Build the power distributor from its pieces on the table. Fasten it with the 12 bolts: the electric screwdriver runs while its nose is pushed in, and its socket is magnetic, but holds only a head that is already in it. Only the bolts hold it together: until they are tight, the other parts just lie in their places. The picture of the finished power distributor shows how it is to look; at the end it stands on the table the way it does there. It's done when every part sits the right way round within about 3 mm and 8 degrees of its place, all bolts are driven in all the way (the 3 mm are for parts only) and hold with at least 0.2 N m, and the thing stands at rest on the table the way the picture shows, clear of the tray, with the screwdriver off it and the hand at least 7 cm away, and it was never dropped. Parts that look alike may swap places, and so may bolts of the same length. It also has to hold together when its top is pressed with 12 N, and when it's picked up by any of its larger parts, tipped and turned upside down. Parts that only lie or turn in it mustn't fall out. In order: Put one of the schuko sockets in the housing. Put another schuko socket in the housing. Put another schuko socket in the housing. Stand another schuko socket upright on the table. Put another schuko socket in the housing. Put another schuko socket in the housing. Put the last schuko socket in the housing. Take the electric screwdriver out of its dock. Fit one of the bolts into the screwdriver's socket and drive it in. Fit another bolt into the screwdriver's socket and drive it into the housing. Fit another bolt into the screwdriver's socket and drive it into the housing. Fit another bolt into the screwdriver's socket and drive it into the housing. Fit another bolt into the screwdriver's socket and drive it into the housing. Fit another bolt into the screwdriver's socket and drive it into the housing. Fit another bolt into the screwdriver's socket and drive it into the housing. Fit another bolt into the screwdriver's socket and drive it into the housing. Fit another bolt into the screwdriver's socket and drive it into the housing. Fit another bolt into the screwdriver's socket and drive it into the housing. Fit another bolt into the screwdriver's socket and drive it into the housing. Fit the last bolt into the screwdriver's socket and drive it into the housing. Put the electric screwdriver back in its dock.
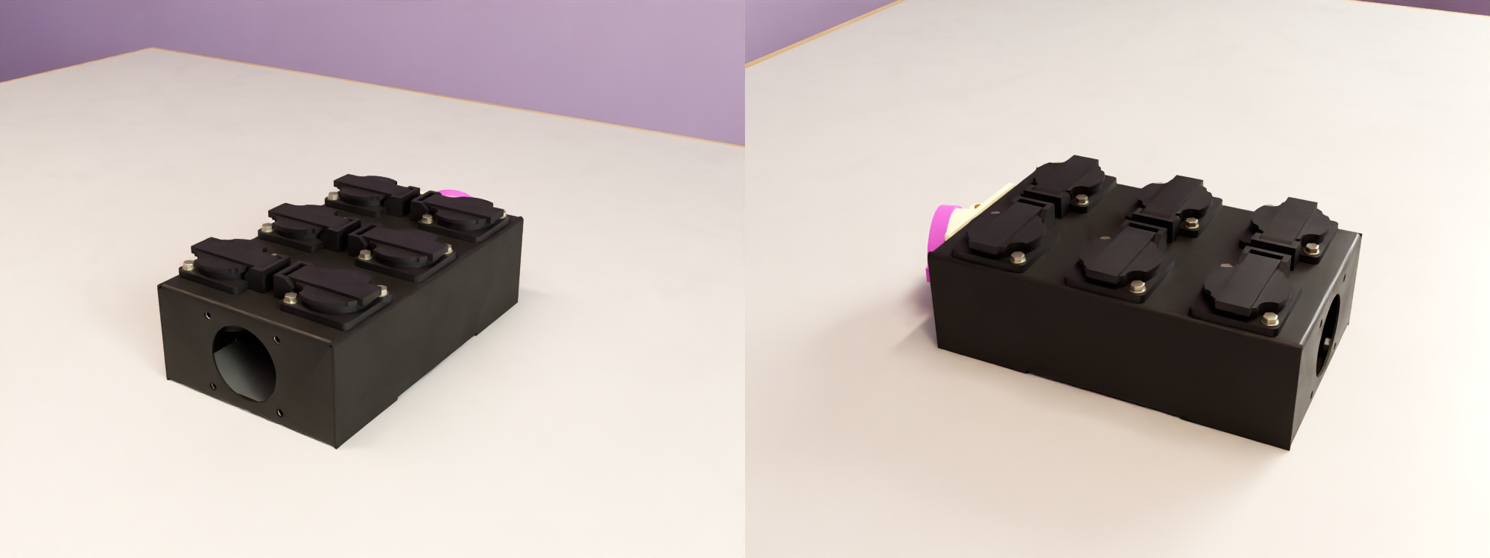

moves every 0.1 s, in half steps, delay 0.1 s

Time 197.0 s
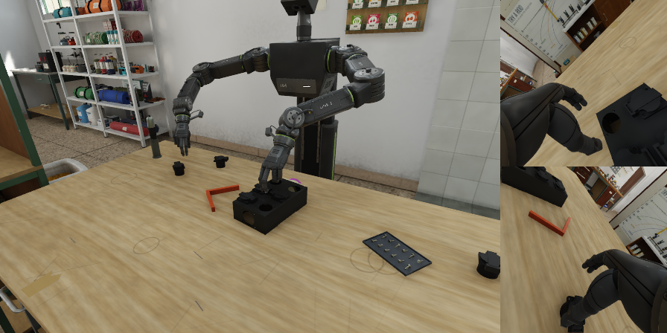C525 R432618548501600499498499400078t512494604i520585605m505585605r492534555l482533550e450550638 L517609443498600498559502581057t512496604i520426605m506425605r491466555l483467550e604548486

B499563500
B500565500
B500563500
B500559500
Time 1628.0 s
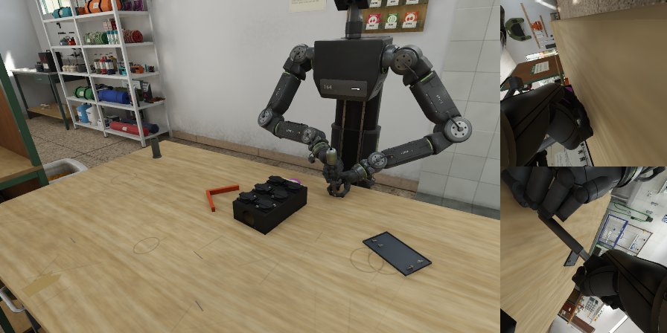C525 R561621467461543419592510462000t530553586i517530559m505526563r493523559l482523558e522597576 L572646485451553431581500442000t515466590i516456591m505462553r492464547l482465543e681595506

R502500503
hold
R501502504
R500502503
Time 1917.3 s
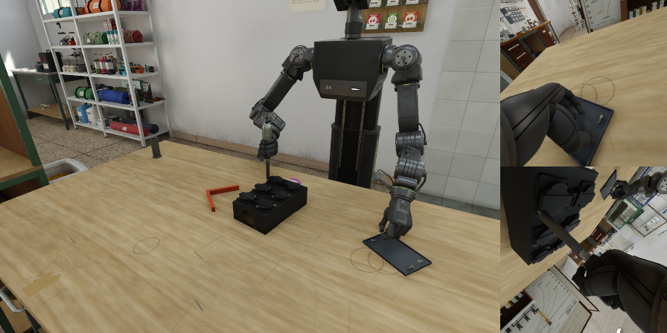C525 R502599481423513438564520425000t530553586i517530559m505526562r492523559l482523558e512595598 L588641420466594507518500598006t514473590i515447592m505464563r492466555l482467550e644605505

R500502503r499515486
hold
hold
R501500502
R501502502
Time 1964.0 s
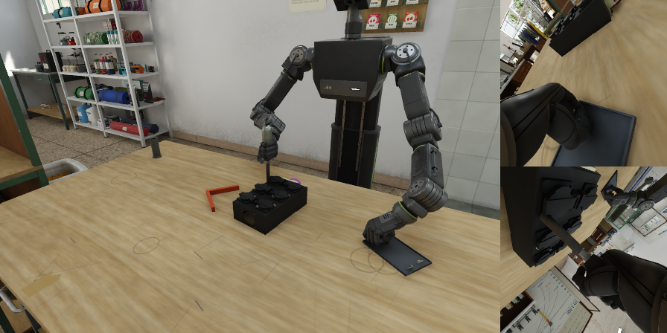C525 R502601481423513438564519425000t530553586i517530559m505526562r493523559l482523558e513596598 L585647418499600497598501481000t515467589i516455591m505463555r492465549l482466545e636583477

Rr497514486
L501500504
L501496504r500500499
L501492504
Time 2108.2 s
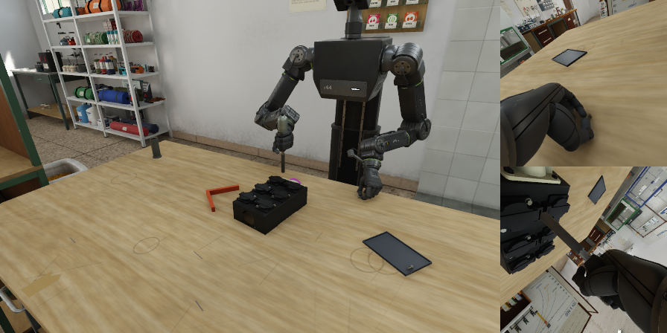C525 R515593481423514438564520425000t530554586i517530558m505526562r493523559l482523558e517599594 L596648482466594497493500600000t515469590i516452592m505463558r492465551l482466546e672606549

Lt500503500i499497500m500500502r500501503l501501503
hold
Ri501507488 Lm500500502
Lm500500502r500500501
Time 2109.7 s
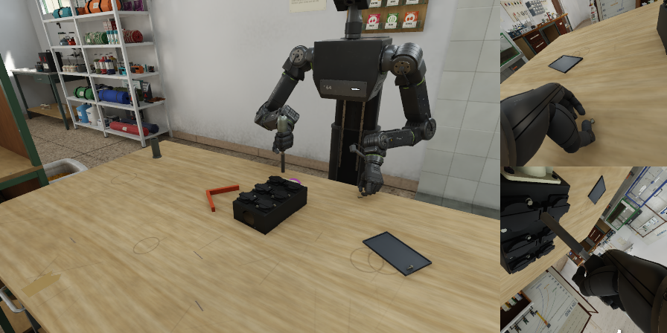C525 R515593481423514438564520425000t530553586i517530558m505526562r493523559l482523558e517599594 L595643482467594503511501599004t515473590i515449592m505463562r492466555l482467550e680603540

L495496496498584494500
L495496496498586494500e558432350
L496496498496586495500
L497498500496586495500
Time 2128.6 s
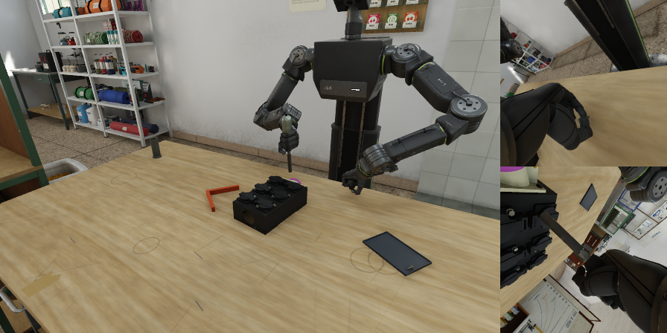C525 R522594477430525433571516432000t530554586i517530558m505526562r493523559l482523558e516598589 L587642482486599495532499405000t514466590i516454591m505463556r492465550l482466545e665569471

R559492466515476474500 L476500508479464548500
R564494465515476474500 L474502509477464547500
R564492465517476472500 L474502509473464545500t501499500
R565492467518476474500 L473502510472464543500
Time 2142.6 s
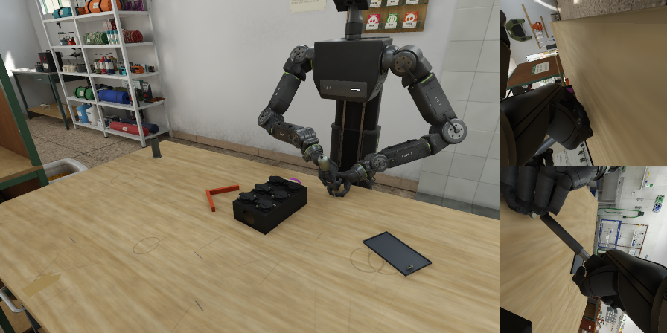C525 R558624464476565428594498467000t530554586i517530558m505526562r493523559l482523558e521596571 L572646485450554432581501441000t515466590i516455591m506462553r491464547l482465542e682598513

hold
Rr498514486
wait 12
Ri501507488
hold
hold
Rr499514486
hold
hold
hold
hold
hold
Rr498514486
Ri500507488
hold
hold
hold
hold
hold
hold
hold
hold
hold
Rr498514486
hold
hold
hold
hold
hold
hold
hold
R501496504498500501500
R506490511490500510500
R513482518478502521500
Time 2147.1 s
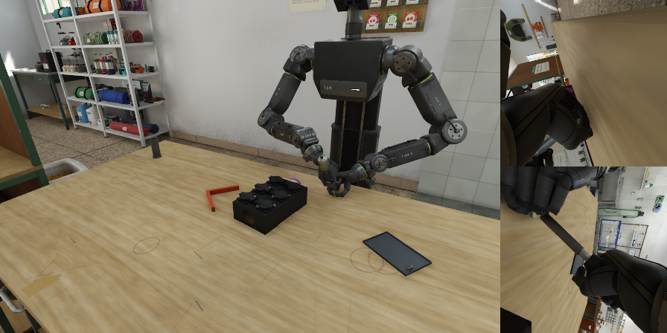C525 R558624464475564427594499467000t530554586i517530558m505526562r493523559l482523558e521596572 L572646485450554432581501441000t515466590i516455591m506462553r491464547l482465542e682598513

R519474526470504530500
R523472531467506532500e548542551
R521474532468506531500
R519478528471506529500
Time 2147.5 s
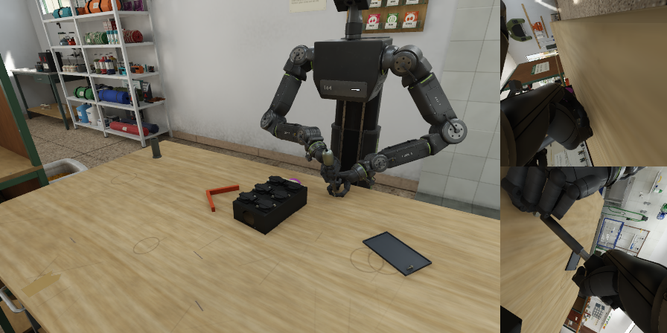C525 R561620468465548419593508464000t530554586i517530558m505526562r493523559l482523558e528602580 L572646485450554432581501441000t515466590i516455591m506462553r491464547l482465542e682598513

R513486520477504522500 L501498502
R511490514484504515500
Rm499513487
R505498506 L500498503
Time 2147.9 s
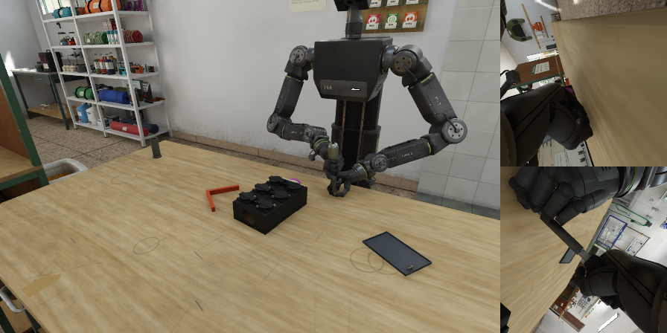C525 R563617471458532415591514461000t530554586i517530558m505526562r493523559l482523558e533606585 L572646485450554432581501441000t515466590i516455591m506462553r491464547l482465542e682598513

hold
hold
R500500503i501507488
hold
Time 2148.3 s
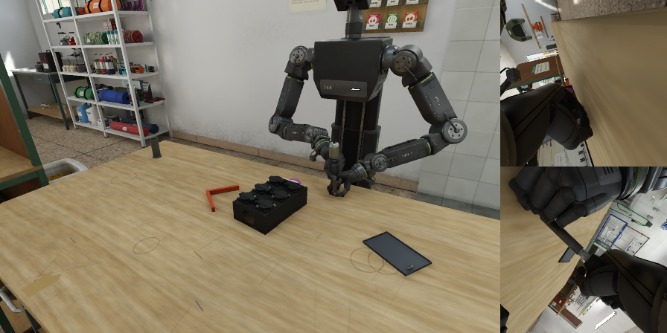C525 R563617471458531415591514460000t530554586i517530558m504526562r493523559l482523558e533606585 L572646485450554432581501441000t515466590i516455591m506462553r491464547l482465542e682598513

hold
hold
hold
hold
hold
hold
Rr498514485
hold
Rm500513487
hold
hold
Ri500507488
Rr498514486
hold
hold
hold
hold
hold
hold
hold
hold
hold
hold
Lt501495497
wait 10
Rm500514488
hold
Ri501507488r498515486
hold
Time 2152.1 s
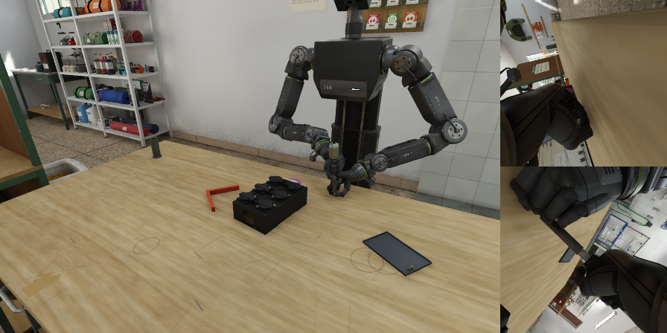C525 R563617471458531415591514460000t530554586i516530558m505526562r492523559l482523558e533606585 L572646485450554432581501441000t515467590i516455591m506462553r491464547l482465542e682598513

hold
hold
hold
Rm499513487
hold
hold
hold
hold
hold
hold
Rr499515486
hold
hold
hold
hold
hold
Rm500513487
Ri500507488r498514486
hold
hold
Rr498514486
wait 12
Rr497514486
hold
hold
hold
hold
R501500504r499514486
hold
R498502504
R500500503
R500500503
R500500503
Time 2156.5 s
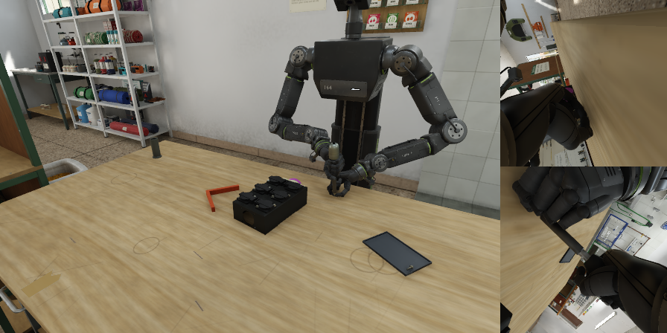C525 R563618471458531415591515460000t530554586i517530558m505526562r493523559l482523558e533606586 L572646485450554432581501441000t515467590i516455591m506462553r491464547l482465542e682598513

R498500501
R498500501
R498502501
Rm499513487
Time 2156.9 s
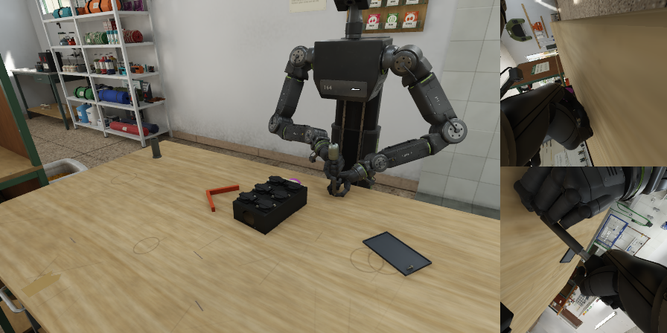C525 R563618471458531415591514460000t530554586i517530558m505526562r493523559l482523558e533606585 L572646485450554432581501441000t515467590i516455591m506462553r491464547l482465542e682598513

R501502502
R501502502
hold
R502504503
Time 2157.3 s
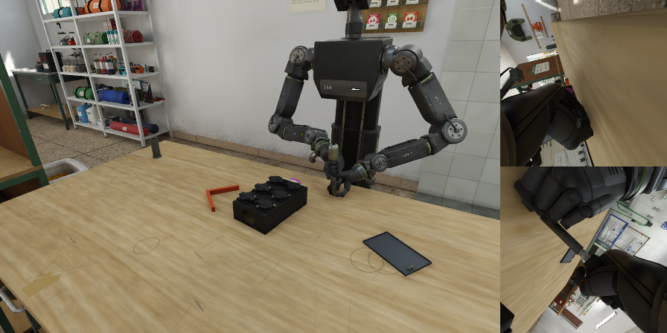C525 R563619471458532415591514460000t530554586i516530558m504526562r493523559l482523558e533606585 L572646485450553432581501441000t515467590i516456591m506462553r491464547l482465542e682598513

hold
hold
hold
R502502503 Lt500494497
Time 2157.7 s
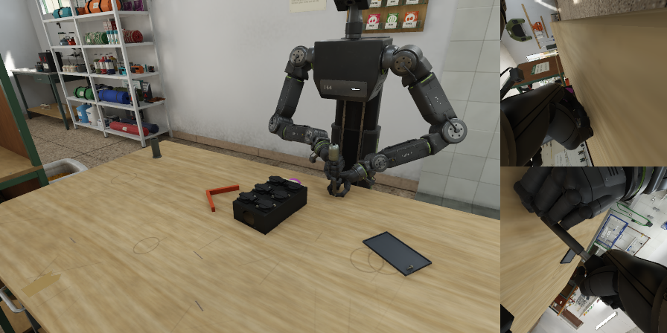C525 R563619471458532415591514460000t530554586i516530558m504526562r493523559l482523558e533606585 L572646485450553432581501441000t515467590i516456591m506462553r491464547l482465542e682598513

hold
hold
R499504506i501507489
R496504505
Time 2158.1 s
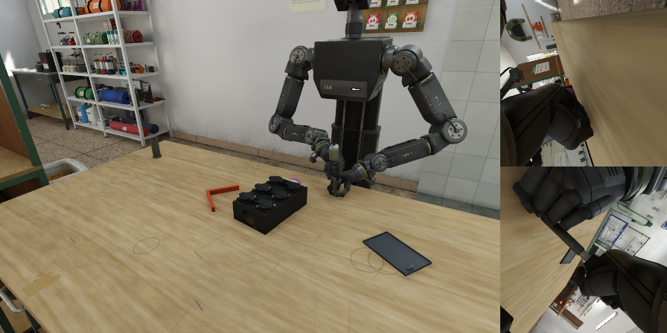C525 R563619471458532415591514460000t530554586i516530558m504526562r493523559l482523558e534606585 L572646485450553432581501441000t515467590i516456591m506462553r491464547l482465542e682598513

Rm500513487
hold
R497502502
R498502501 Li501505497
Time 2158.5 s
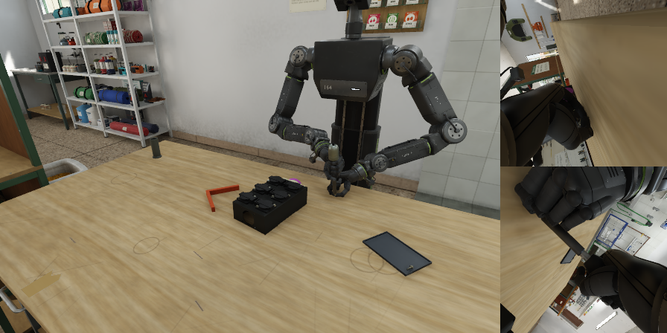C525 R563619471458532415591514460000t530554586i517530558m505526562r493523559l482523558e533606585 L572646485450553432581501441000t515467590i516456591m506462553r491464547l482465542e682598513

R500502500
R503504500
R506502501i501507488 Lt500494497
hold
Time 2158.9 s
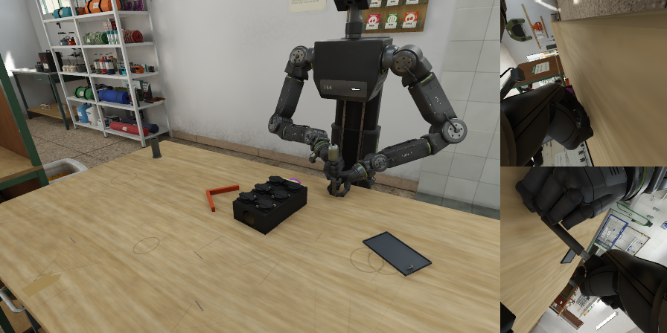C525 R563619471458532415591514460000t530554586i517530558m505526562r493523559l482523558e533606585 L572646485450553432581501441000t515467590i516456591m506462553r491464547l482465542e682598513

R502504503
R498504504
hold
R498504504
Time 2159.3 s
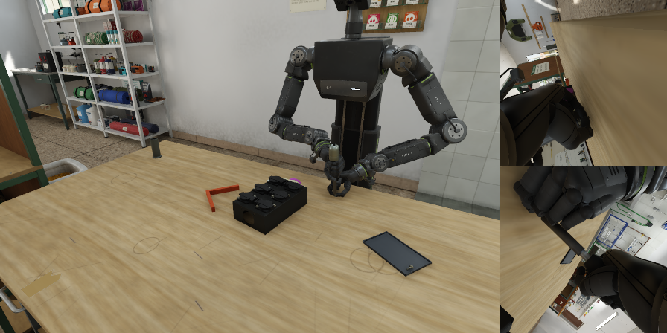C525 R563619471458532415591514461000t530553586i517530558m505526562r493523559l482523558e533606585 L572646485450553432581501441000t515467590i516456591m506462553r491464547l482465542e682598513

hold
Ri500507488
R501502504
R501498504
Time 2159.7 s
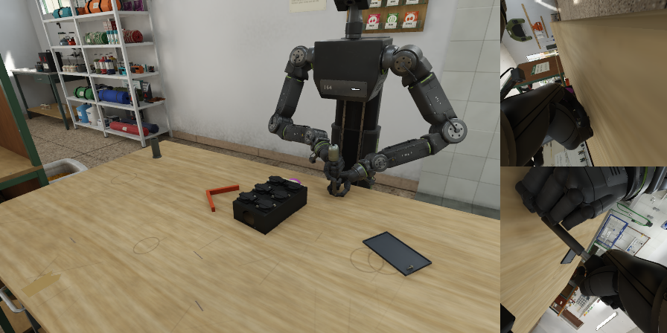C525 R563619471458532415591514460000t530554586i517530558m505526562r493523559l482523558e533606585 L572646485450553432581501441000t515467590i516456591m506462553r491464547l482465542e682598513

hold
hold
hold
hold
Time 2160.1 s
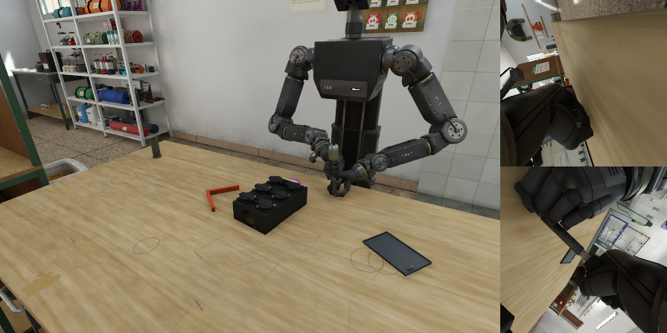C525 R563619471458532415591514460000t530554586i517530558m505526562r493523559l482523558e533606585 L572646485450553432581501441000t515467590i516456591m506462553r491464547l482465542e682598513

Lt500493496
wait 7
Rr498514486 Li501504498
hold
hold
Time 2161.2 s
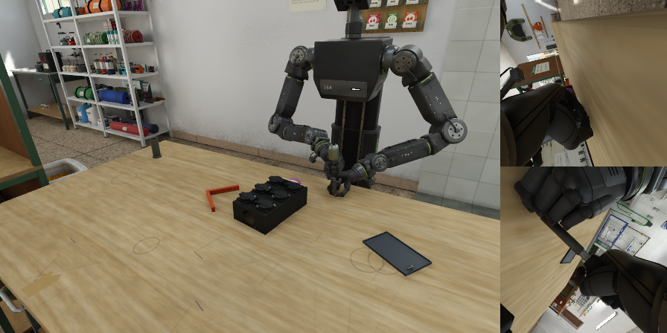C525 R563619471458532415591514460000t530554586i517530558m505526562r493523559l482523558e533606585 L572646485450553432581501441000t515467590i516456591m506462553r491464547l482465542e682598513

hold
Ri501507488
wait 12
Rm500514488
hold
Ri500507488
hold
hold
Lt500493495
hold
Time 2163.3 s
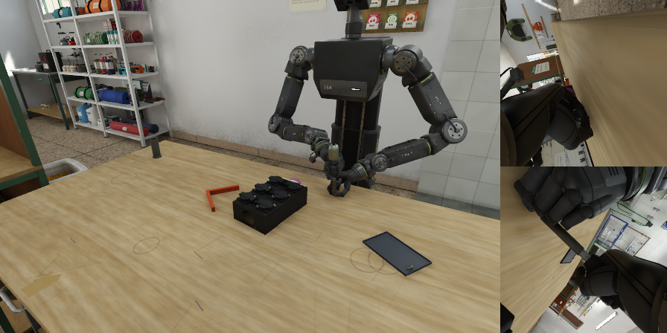C525 R563619471458532415591514460000t530554586i516530558m505526562r493523559l482523558e533606585 L572646485450553432581501441000t515467590i516456591m506462553r491464547l482465542e682598513

Rm500513487
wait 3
Rm499513487
hold
hold
Li500504499
hold
R501500504
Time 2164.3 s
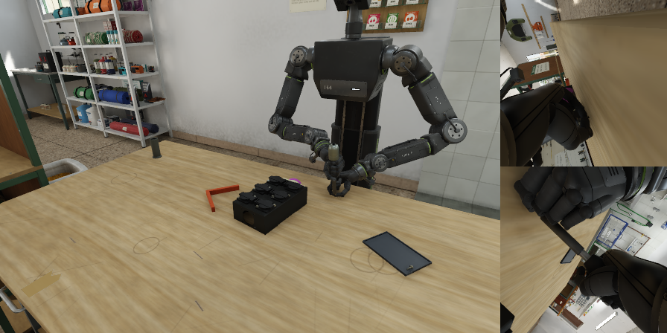C525 R563619471458532415591514460000t530554586i516530558m504526562r493523559l482523558e533606585 L572646485450553432581501441000t514467590i516456591m506462553r491464547l482465542e682598513

R501498504i501507488 Li501504498
R501496504 Lt501493495
R501496504
R501492504
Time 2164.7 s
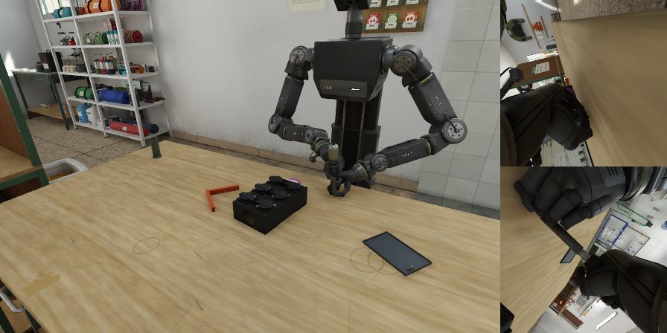C525 R563619471458532415591514460000t530554586i517530558m504526562r493523559l482523558e533606585 L572646485450553432581501441000t514467590i516455591m506462553r491464547l482465542e682598513

R500490503
R500486503 Lt501493496
R498484501
R495490496506498495500
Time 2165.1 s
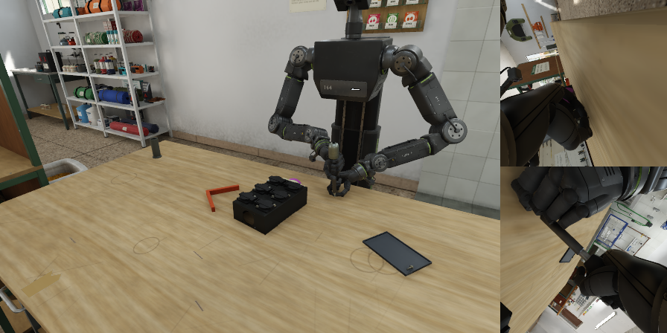C525 R563617471458531415591514460000t530554586i517530558m504526562r493523559l482523558e533606585 L572646485450553432581501441000t514466590i516455592m506462553r491464547l482465542e682598513

R489502488516498485500
R482516479529496471500
R476526471540494460500
R475528469542492459500m500513487
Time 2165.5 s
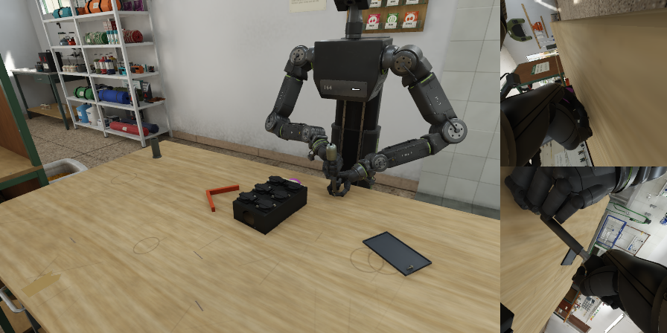C525 R561620468464547419593508464000t530554586i517530558m504526562r493523559l482523558e527602579 L572646485450553432581501441000t514466589i516455592m506462553r491464547l482465542e682598513

R478522474537494465500
R485512484525496477500i500507488
L501500502
Lt502494497
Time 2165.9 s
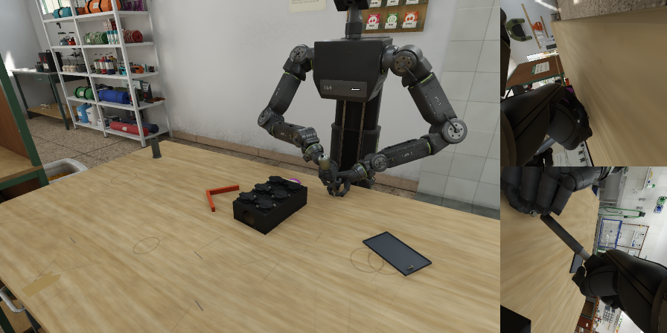C525 R558624464475565428594499466000t530554586i517530558m505526562r493523559l482523558e521596572 L572646485450554432581501441000t514466589i516455592m506462553r491464547l482465542e682598513

hold
Rr499514486
Li501506496
hold
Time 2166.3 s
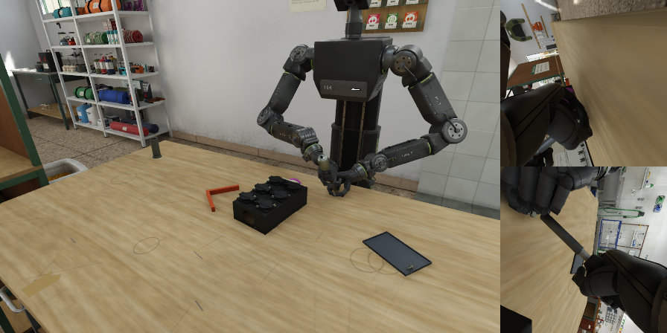C525 R558624464476565428594498467000t530554586i517530558m505526562r493523559l482523558e520595572 L572646485450554432581501441000t514466589i516455592m506462553r491464547l482465542e682598513

hold
hold
hold
hold
hold
Rr498514486
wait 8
Lt502495498
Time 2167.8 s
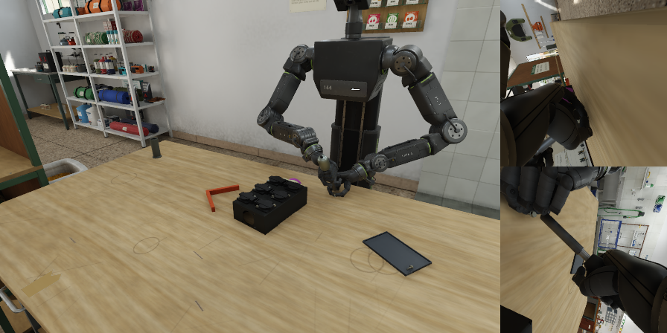C525 R558624464476565428594498467000t530554586i517530558m505526562r493523559l482523558e520595572 L572646485450554432581501441000t514466589i516455592m506462553r491464547l482465542e682598513

hold
hold
Rr498514486
Lt501494497
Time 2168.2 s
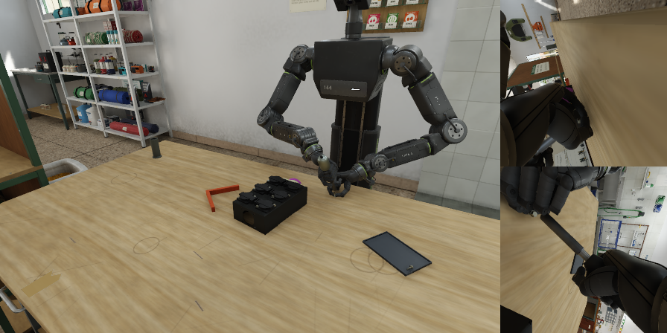C525 R558624464476565428594498467000t530554586i517530558m505526562r493523559l482523558e520595572 L572646485450554432581501441000t515466590i516455591m506462553r491464547l482465542e682598513

hold
hold
hold
hold
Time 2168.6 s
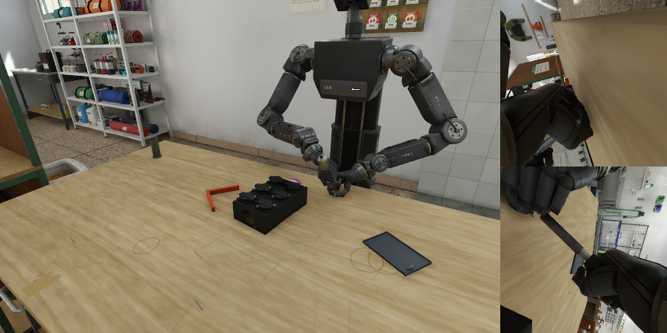C525 R558624464476565428594498467000t530554586i517530558m505526562r493523559l482523558e520595572 L572646485450554432581501441000t515466590i516455591m506462553r491464547l482465542e682598513

hold
hold
hold
hold
hold
hold
Ri501507488
hold
hold
hold
hold
hold
hold
hold
Ri500507488
hold
Rm499513487
hold
hold
hold
hold
hold
hold
hold
hold
hold
hold
hold
hold
hold
hold
Rm500513487
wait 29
Ri501507488
hold
hold
Rl498511479
hold
hold
hold
Rl499511479
hold
hold
hold
hold
hold
Rl500512478
hold
hold
hold
Ri500507488
hold
hold
hold
hold
Rl498511478
hold
hold
hold
hold
hold
hold
hold
hold
Rm500514488
Rl499512479
hold
hold
Lt502494497
hold
hold
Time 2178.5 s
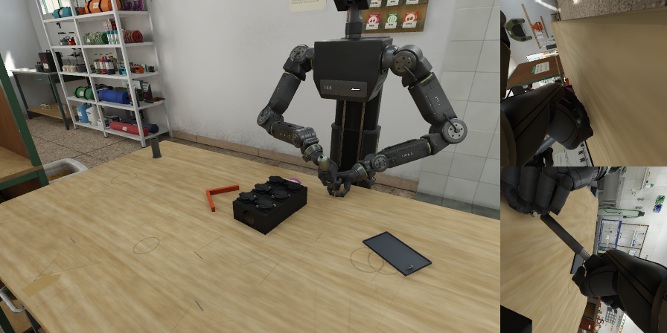C525 R558624464476565428594498467000t530554586i517530558m505526562r493523559l482523558e520595572 L572646485450554432581501441000t515466590i516455591m506462553r491464547l482465542e682598513

hold
Rm499513487
hold
hold
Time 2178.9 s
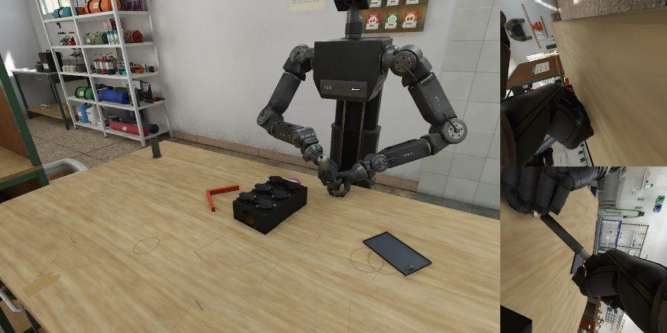C525 R558624464476565428594498467000t530554586i517530558m505526562r493523559l482523558e520595572 L572646485450554432581501441000t516466590i516455591m506462553r491464547l482465542e682598513

hold
hold
hold
hold
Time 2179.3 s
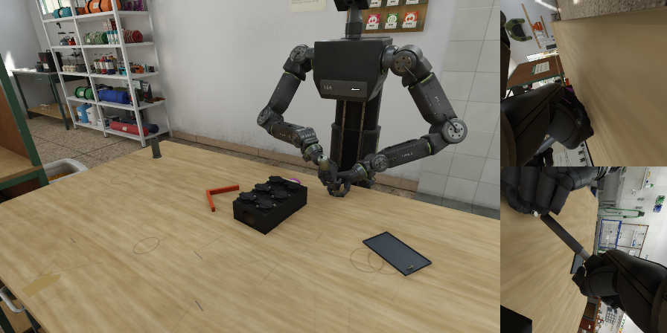C525 R558624464476565428594498467000t530554586i517530558m504526562r493523559l482523558e520595572 L572646485450554432581501441000t516466590i516455591m506462553r491464547l482465542e682598513

Lt501494497
R503492508494500505500m500513487
R507486512488500511500
R513482518482502519500
R517478520476504525500i500507487l499512478
R521478522472504526500
